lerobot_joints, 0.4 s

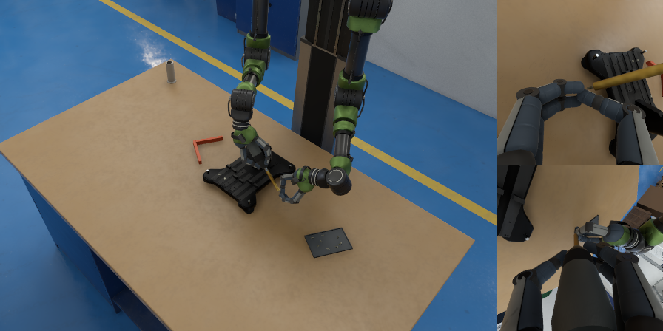R joints -34 1 102 1 -77 -87, 429 125 201, -7 74 -67, -63 49 61, 19, tips 0 -24 145, 12 13 146, -12 12 146. L joints 33 -7 83 65 -106 29, 430 221 96, 49 -48 -72, -34 -87 35, 0, tips 0 5 129, 12 -4 130, -12 -4 131. Torso joints 748. Base. Camera 1298 857 1330, -52 -48 -71, -69 72 2
{"right_j1.pos": -34.1, "right_j2.pos": 0.7, "right_j3.pos": 102.0, "right_j4.pos": 0.7, "right_j5.pos": -77.2, "right_j6.pos": -87.3, "right_grip.pos": 15, "right_thumb_x.pos": 0.0, "right_thumb_y.pos": -23.8, "right_thumb_z.pos": 144.7, "right_index_x.pos": 11.5, "right_index_y.pos": 13.1, "right_index_z.pos": 145.9, "right_middle_x.pos": -11.5, "right_middle_y.pos": 12.5, "right_middle_z.pos": 145.9, "left_j1.pos": 32.7, "left_j2.pos": -7.4, "left_j3.pos": 83.4, "left_j4.pos": 64.8, "left_j5.pos": -106.3, "left_j6.pos": 29.1, "left_grip.pos": 0, "left_thumb_x.pos": 0.0, "left_thumb_y.pos": 4.5, "left_thumb_z.pos": 128.9, "left_index_x.pos": 11.5, "left_index_y.pos": -3.8, "left_index_z.pos": 130.1, "left_middle_x.pos": -11.5, "left_middle_y.pos": -4.2, "left_middle_z.pos": 130.9, "t1.pos": 747.6, "forward.pos": 0.0, "left.pos": 0.0, "turn_left.pos": 0.0}

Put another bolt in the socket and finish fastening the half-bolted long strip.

{"right_j1.pos": -33.5, "right_j2.pos": 0.5, "right_j3.pos": 103.3, "right_j4.pos": 0.9, "right_j5.pos": -78.3, "right_j6.pos": -87.9, "right_grip.pos": 4, "right_thumb_x.pos": 0.0, "right_thumb_y.pos": 0.0, "right_thumb_z.pos": 134.9, "right_index_x.pos": 11.5, "right_index_y.pos": -1.9, "right_index_z.pos": 139.7, "right_middle_x.pos": -11.5, "right_middle_y.pos": -8.6, "right_middle_z.pos": 135.8, "left_j1.pos": 32.7, "left_j2.pos": -7.4, "left_j3.pos": 83.3, "left_j4.pos": 64.7, "left_j5.pos": -106.2, "left_j6.pos": 29.0, "left_grip.pos": 0, "left_thumb_x.pos": 0.0, "left_thumb_y.pos": 4.2, "left_thumb_z.pos": 128.6, "left_index_x.pos": 11.5, "left_index_y.pos": -3.5, "left_index_z.pos": 129.9, "left_middle_x.pos": -11.5, "left_middle_y.pos": -4.0, "left_middle_z.pos": 130.1, "t1.pos": 747.7, "forward.pos": 0.0, "left.pos": 0.0, "turn_left.pos": 0.0}
